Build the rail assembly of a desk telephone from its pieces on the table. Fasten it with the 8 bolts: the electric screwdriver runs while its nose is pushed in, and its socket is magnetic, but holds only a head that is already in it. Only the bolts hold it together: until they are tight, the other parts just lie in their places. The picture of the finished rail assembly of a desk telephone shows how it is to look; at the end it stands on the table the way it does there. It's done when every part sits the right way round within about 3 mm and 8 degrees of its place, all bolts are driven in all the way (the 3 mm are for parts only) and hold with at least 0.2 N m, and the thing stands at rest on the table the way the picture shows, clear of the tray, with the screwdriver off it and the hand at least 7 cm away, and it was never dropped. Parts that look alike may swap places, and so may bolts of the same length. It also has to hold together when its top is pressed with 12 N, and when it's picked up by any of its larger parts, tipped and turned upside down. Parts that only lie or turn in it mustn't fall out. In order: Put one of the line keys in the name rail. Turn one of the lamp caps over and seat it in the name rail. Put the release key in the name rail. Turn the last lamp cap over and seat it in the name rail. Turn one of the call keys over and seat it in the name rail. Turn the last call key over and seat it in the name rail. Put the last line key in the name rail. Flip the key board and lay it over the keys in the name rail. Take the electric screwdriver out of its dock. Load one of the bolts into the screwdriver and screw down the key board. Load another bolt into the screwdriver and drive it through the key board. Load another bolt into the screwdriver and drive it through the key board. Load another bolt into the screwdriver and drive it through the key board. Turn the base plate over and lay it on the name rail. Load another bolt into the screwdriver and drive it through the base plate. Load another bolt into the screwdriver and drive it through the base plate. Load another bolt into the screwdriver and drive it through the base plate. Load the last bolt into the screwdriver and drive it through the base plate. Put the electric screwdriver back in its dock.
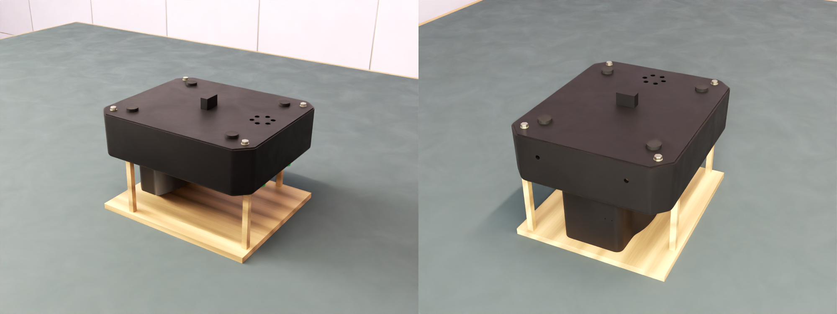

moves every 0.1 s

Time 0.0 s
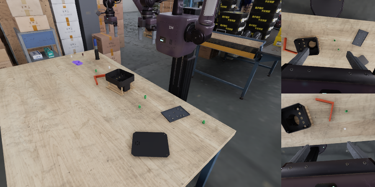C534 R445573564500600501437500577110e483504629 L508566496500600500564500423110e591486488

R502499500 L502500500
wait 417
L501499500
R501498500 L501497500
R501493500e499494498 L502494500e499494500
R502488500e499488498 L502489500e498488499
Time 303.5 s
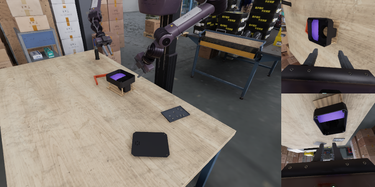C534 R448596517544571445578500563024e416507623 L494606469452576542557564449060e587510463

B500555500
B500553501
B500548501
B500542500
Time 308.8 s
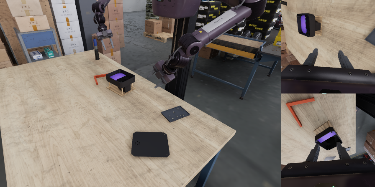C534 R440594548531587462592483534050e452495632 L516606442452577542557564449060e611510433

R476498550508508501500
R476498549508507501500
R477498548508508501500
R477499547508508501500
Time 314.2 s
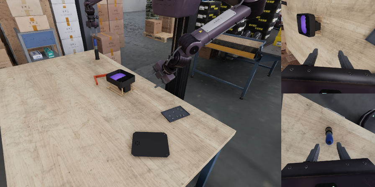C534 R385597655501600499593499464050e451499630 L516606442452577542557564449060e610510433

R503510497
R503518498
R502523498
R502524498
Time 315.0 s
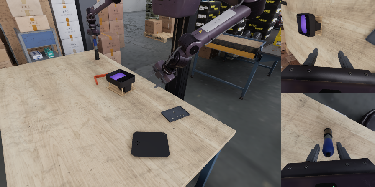C534 R386616653501600499593499464050e449512622 L516606442452577542557564449060e610510433

R502512500
R502507500
R502502500
R502500500
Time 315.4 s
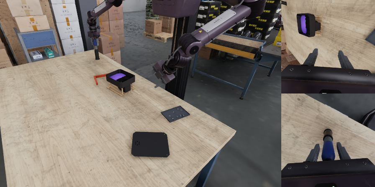C534 R386620653501600499593499465050e450516620 L516606442452577542557564449060e610510433

hold
hold
R502498500500499500460
R502498499500500500460
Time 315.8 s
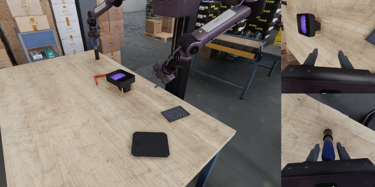C534 R386620654501600499594499465050e450517620 L516606442452577542557564449060e610510433

R501498499500500500460
hold
R502499500
R502499499500500501464
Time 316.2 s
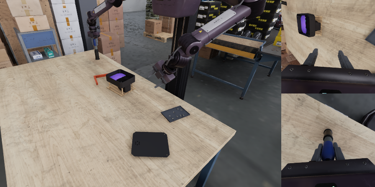C534 R386620653501600499594499465030e450517619 L516606442452577542557564449060e610510433

R502499500
R502499500500500500500
hold
hold
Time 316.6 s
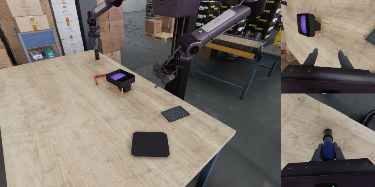C534 R386620653501600499594499465030e450517619 L516606442452577542557564449060e610510433

hold
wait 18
L502500500500501500460
R502497500 L503501500498503501460
R502494500 L504502500495507503460
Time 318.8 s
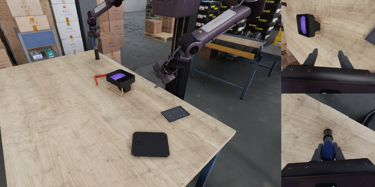C534 R386620653501600499594499465030e450517620 L516606442452577542556564447060e610510433

R502488500 L507504499490514506500
R502480499 L510507498485520508500
R501471499 L513510498482526509461
R502465499 L514512497480530510500
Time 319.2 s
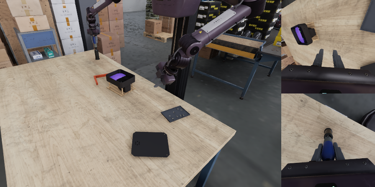C534 R385612654501600500594499465030e450508624 L519609442456580540529555422020e610509433

R502462500 L514513497479532511500
R502463500 L513512498479533510500
R503467499 L513512498480534509500
R504473499 L513512498481535509500
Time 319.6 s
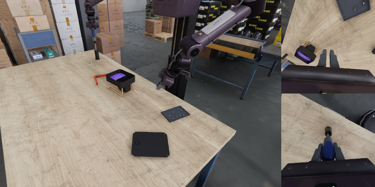C534 R386597654501600500594499465030e452498632 L525615441462586534477527407009e610509433

R503481499 L514511498481535509500
R502488499 L515511498482535508500e496497498
R502493499 L515511498483536507500
R502497500 L513511497483536507500
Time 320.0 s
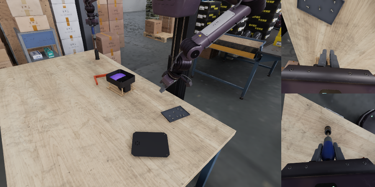C534 R386592654501600499594499465030e453495634 L531620440469590529429498430009e609508432

L514512497484536507500
L514511497485537506500
L514511497485537505500
L514511497486537504500
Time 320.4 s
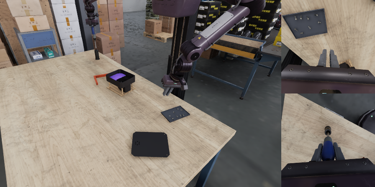C534 R386592654501600499594499465030e453495634 L536625439475594523404479482009e608508432

L514511497487536504500
L513510497488536503500e493499497
L513511498489536502500
L512511498489538502500
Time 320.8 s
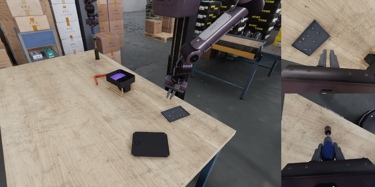C534 R386592654501600499594499465030e453496634 L542630438483597517411477540009e606508431

L514511498489539502500
L514511497490539501500
L514512497491539500500
L514512497492539500500e489500497
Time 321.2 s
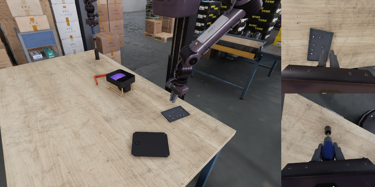C534 R386592654501600499594499465030e453496634 L548635437490599511451486586009e603509431

L514512498492540500500
L513511498493540499500
L514511497494538498500
L513512497494536497500e492506500
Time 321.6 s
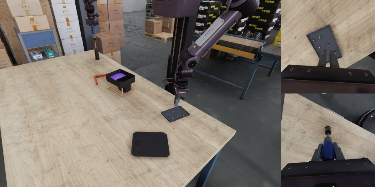C534 R386592654501600499594499465030e453496634 L553641436496600504510496599009e599509430

L511513498496530497500
L509513499497523498500
L505513499498514499500
L503512500499506500500
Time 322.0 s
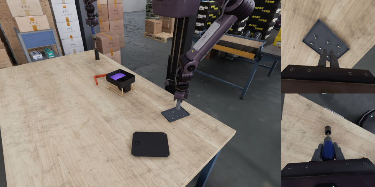C534 R386592654501600499594499465030e453496634 L557647435500600500544500590009e595513430

L501508500500502500500
L501505500
hold
hold
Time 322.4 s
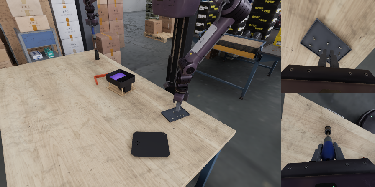C534 R386592654501600499594499465030e453496634 L557649435501600500546500589009e594514430

hold
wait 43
L501501500500501500500
L499503500500503500500
L497507500500505501500
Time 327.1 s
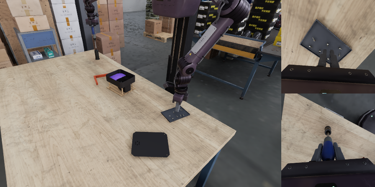C534 R386592654501600499594499465030e453496634 L556650435500600500548500587009e593515430

L497509499500506501500e494509503
L498509499500505500500
L498508500500503500500e496509504
L499506500
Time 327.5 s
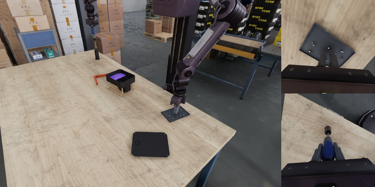C534 R386592654501600499594499465030e453496634 L554654435500600500554500584009e591519432

L501504500500501500500
hold
hold
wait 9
L502501500
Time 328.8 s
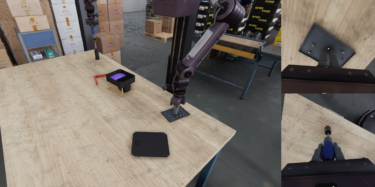C534 R386592654501600499594499465030e453495634 L554655435500600500554500584009e591519432

L502502500
L501503500
L501503500
hold
L501502500
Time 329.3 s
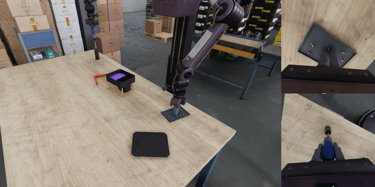C534 R386592654501600499594499465030e453495634 L554656435500600500554500584009e590520432

L501503500
L501500500
hold
hold
hold
